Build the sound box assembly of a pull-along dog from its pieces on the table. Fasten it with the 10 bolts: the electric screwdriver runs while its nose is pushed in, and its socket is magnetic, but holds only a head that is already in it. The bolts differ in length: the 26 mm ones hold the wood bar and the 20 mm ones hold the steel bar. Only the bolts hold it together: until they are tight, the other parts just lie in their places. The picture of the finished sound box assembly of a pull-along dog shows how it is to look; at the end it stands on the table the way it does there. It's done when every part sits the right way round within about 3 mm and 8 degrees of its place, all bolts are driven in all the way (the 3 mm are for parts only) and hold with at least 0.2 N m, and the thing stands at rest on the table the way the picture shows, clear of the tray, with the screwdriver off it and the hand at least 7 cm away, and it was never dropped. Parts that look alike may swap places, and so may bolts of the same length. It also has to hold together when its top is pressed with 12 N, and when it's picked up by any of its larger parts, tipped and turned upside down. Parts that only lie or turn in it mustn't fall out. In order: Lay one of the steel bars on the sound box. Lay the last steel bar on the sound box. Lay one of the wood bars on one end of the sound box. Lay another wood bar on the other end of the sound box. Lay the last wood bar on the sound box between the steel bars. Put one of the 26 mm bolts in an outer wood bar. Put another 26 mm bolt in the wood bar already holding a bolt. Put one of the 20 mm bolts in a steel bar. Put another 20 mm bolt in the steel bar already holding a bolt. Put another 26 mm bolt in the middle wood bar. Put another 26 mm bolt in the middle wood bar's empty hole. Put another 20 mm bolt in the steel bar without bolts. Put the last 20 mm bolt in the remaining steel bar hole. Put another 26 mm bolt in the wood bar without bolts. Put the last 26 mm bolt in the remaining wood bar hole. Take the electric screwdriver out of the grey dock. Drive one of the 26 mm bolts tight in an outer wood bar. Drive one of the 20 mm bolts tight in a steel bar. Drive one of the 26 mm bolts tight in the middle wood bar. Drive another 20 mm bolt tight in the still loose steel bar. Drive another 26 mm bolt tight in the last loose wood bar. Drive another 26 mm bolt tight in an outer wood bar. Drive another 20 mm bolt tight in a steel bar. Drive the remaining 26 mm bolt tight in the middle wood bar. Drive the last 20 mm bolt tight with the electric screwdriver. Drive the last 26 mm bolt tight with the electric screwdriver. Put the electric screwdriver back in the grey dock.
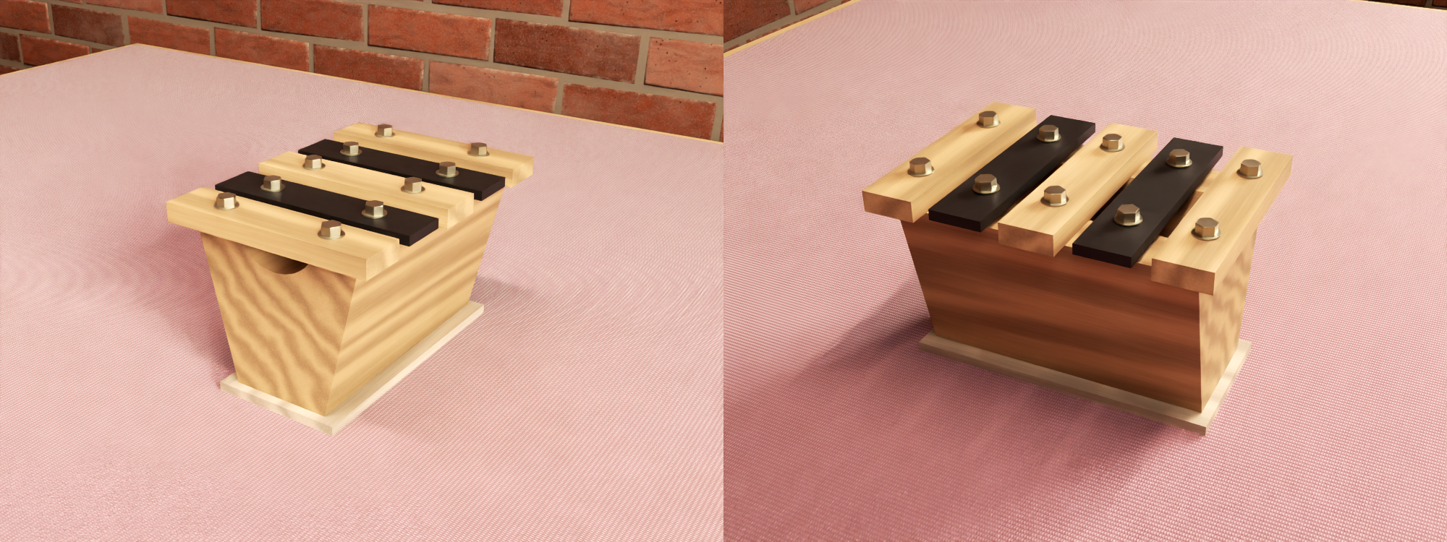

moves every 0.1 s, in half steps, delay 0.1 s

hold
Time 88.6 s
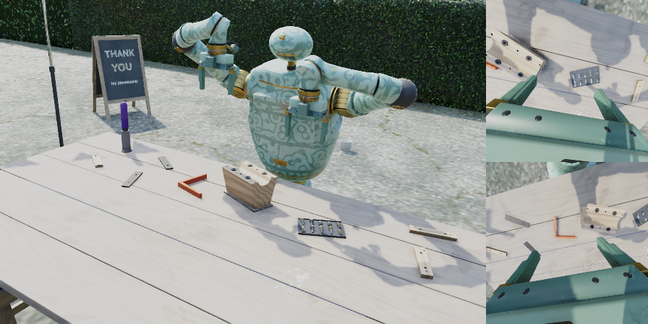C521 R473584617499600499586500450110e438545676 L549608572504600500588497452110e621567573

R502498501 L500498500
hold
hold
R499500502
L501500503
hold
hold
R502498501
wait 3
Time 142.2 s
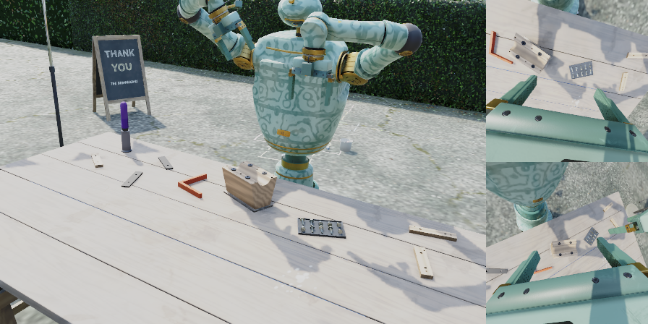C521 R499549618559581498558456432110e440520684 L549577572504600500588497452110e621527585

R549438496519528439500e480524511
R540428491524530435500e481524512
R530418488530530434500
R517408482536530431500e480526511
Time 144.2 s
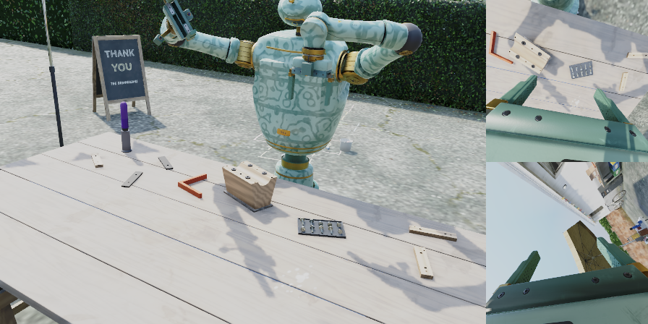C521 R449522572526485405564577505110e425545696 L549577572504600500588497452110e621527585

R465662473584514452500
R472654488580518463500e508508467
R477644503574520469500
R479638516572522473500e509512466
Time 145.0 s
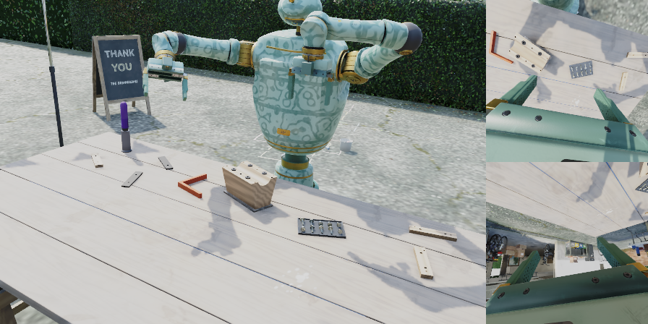C521 R437585573513570430596508526110e428551684 L549577572504600500588497452110e621527585

R486576547553524492500e510510471
R487568550550522494500
R489554551543522498500e511508477
R488544548539520500500e510512478
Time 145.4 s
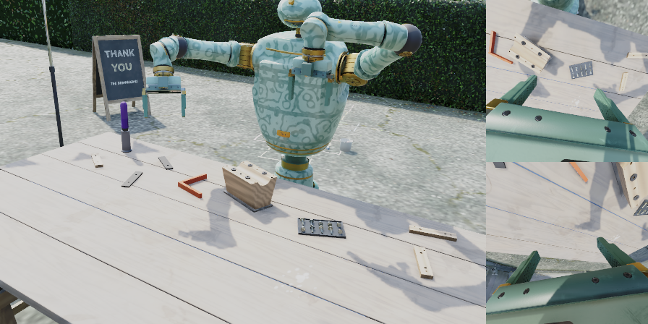C521 R433602584508591459599495509110e430553679 L549577572504600500588497452110e621527585

R490538545537518501500
R490536541533516503500e508512482
R490524533527514505500
R492520533523512504500e506510485
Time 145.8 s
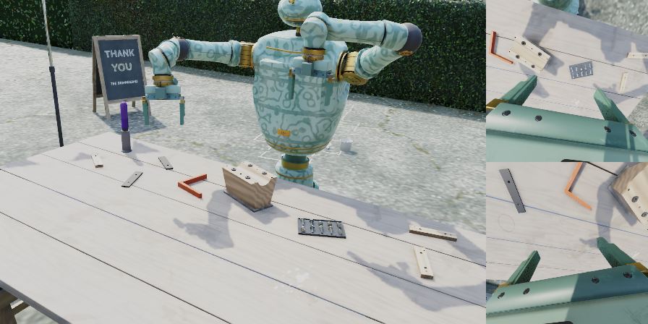C521 R431609593504598480600495496110e431554676 L549577572504600500588497452110e621527585

R493512528520510502500
R494512522517508503500
R495508516512506503500e504506493
R497506512508504502500
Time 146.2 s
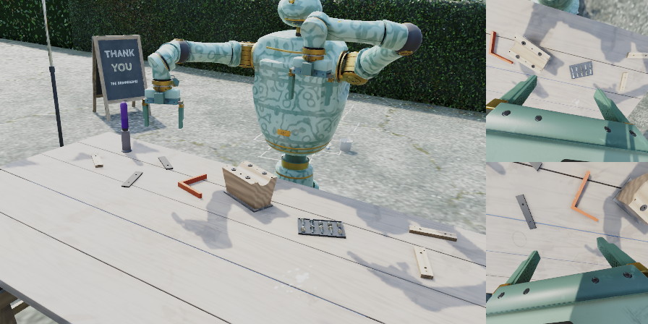C521 R429613599500600495599499487110e433556673 L549577572504600500588497452110e621527585

R498502508
R500498504502500501500
hold
hold
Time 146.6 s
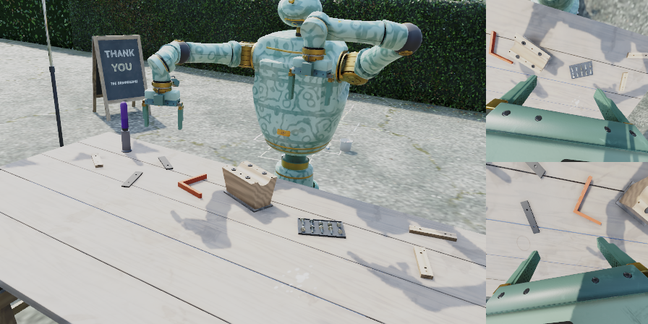C521 R429614601500600498599500486110e433556673 L549577572504600500588497452110e621527585

R500500500
hold
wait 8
R502502501 L500492500
R502508501 L500486500
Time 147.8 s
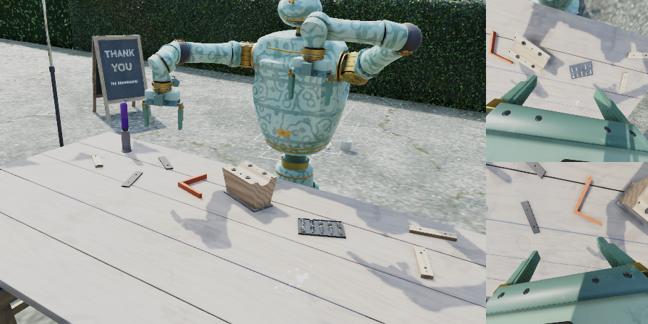C521 R429614601500600498599500486110e433556673 L549577572504600500588497452110e621527585

R499522502 L503482499
R497534501500500500493 L507484500
R498548499 L513494501
R503560499500500500478 L522512499
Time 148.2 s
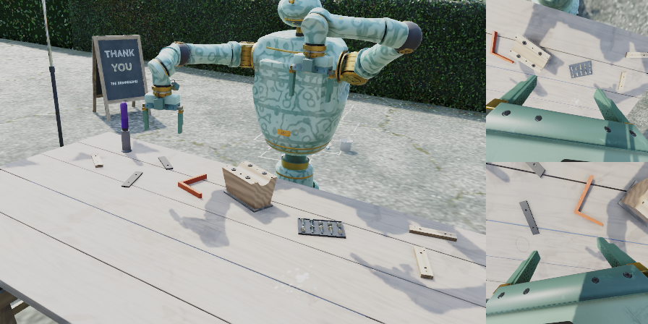C521 R429618601500600498599500486106e433559673 L550574572504600500588497452110e622526586

R503570502 L531536495
R503578502500500500482 L538556494
R502582501 L542572495
R501582498499500502488 L542580495
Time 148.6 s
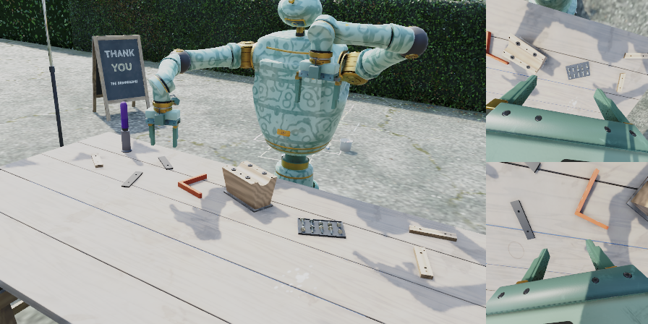C521 R429635601500600499599500486066e434569671 L557583571504600500588497452110e630533585

R501582498 L546584492
R502580501 L551586493497500501500
R501572503 L550584494
R501562503 L546578497
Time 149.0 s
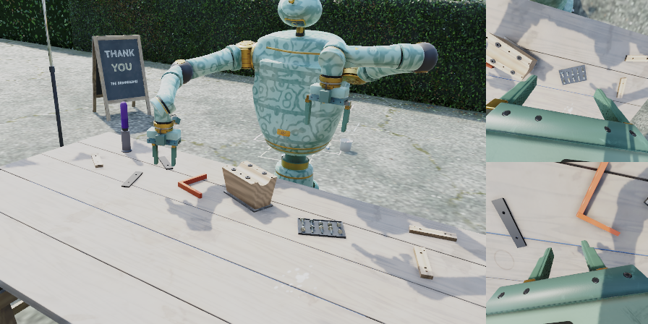C521 R429652600499600499599500486054e437578670 L567601569504600499588496452110e640545585

R501550503 L537568496
R498538503 L528554496
R499524502 L519536499
R499514502 L512522500
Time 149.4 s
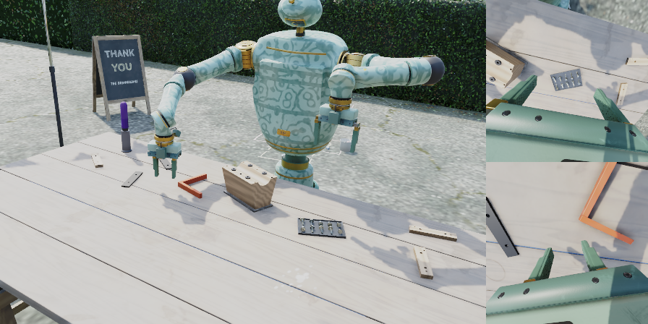C521 R429663601499600499599500486054e439583669 L574615568504600499587496452110e645551587

R499504502 L505510499
hold
hold
hold
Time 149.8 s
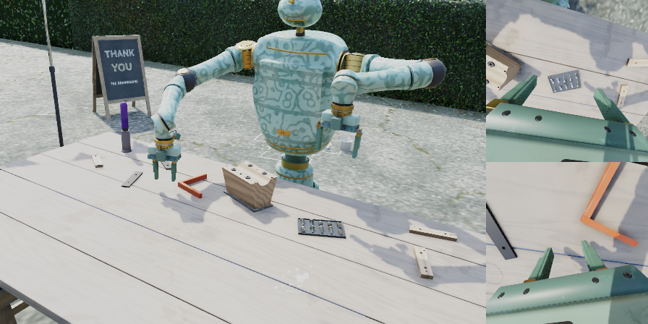C521 R429664601499600498599501486054e439584669 L575617568504600499588496452110e645552587

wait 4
B500499500
B502491500
B505476501
R496502502 B509462501
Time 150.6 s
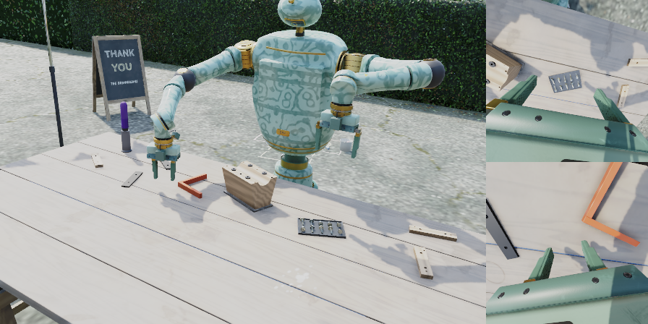C521 R425663602499600499599501486054e435583670 L572617569503600499588497452110e641552589

B511451501
B512446501
B512445502
B511451501
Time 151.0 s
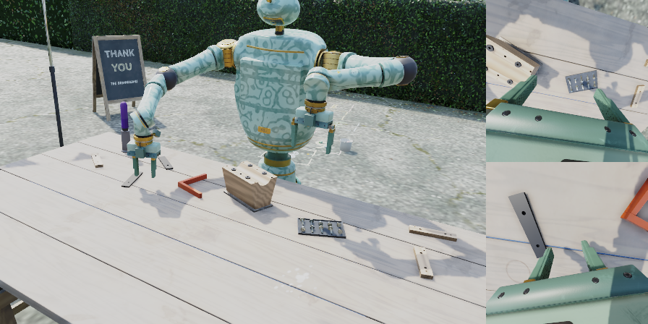C521 R404664608499600498599501486054e414584676 L550617576504600499588496452110e621552595

B509461501
B506474500
hold
hold
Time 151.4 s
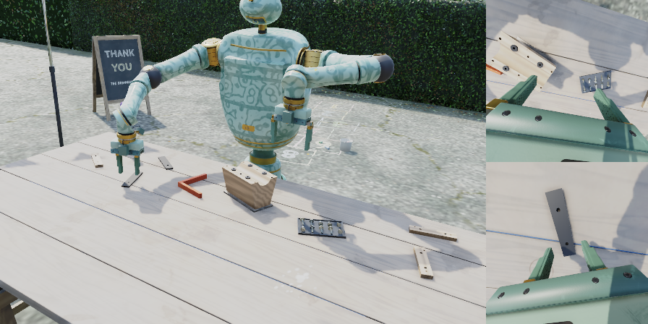C521 R392664612500600498599500487054e402584679 L538617579504600499588496452110e609552599

hold
hold
L496498502
hold
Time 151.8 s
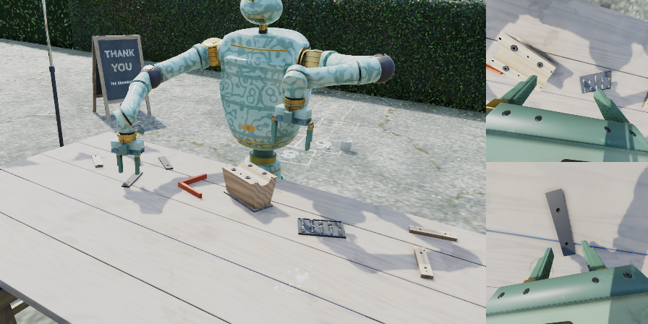C521 R392664612499600498599501487054e403584679 L538617579504600499588496452110e609552599

hold
hold
hold
hold
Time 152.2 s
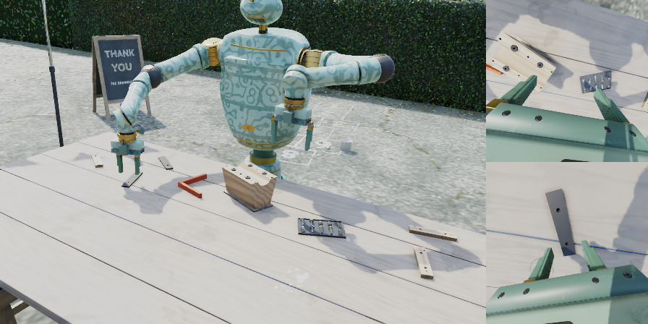C521 R393664611499600498599501487054e403584679 L539617579504600499588496452110e609552599

hold
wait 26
R499504502
R498512503
R497524505
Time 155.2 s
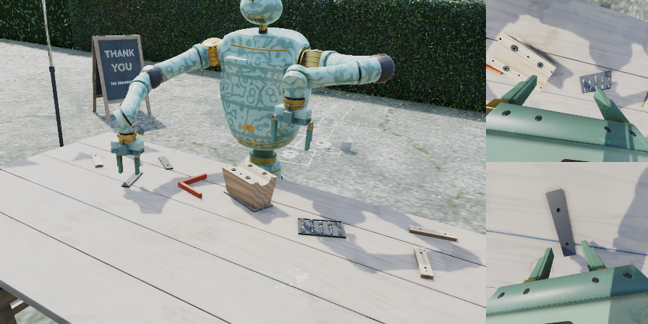C521 R392665612499600498599501487054e403584679 L539617579504600499588496452110e609552599

R497532505
R500534504
R501530503
R501522503
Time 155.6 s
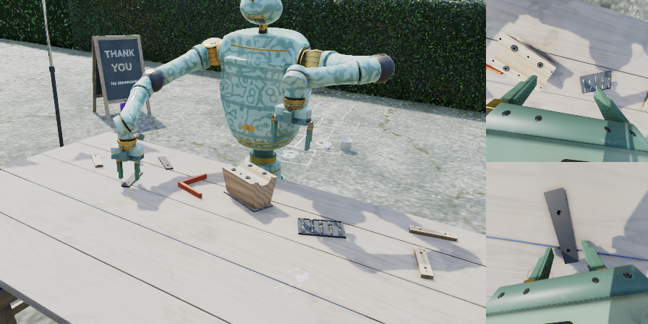C521 R392672612499600499599500487054e405588678 L539617579504600499588496452110e609552599

R499514502
R500508500
R502502501
hold
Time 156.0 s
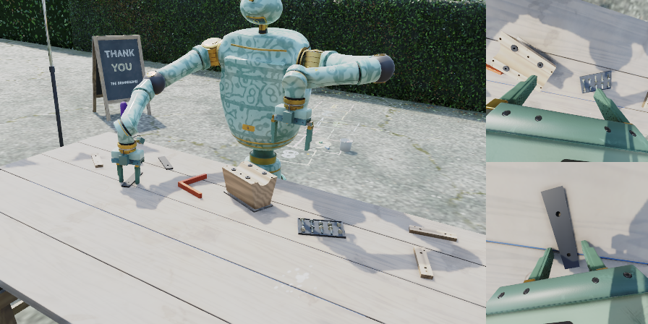C521 R392674612499600498599500487054e406589678 L539617579504600499588496452110e609552599

R499498502500502500485
R500498500
hold
hold
